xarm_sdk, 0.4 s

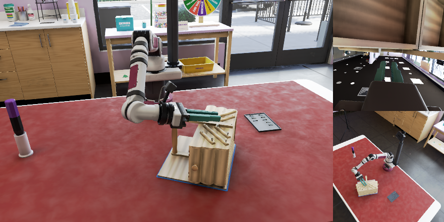R 513 114 187, 0 98 -19, -100 1 3, 13. Camera 1202 -152 570, -88 15 -45, 18 98 -2
arm.set_servo_cartesian([513.4, 113.6, 186.5, 170.5, 79.1, -99.6])
arm.set_gripper_position(137)

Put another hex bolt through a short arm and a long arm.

arm.set_servo_cartesian([468.6, 173.3, 208.3, 152.5, 57.1, -109.9])
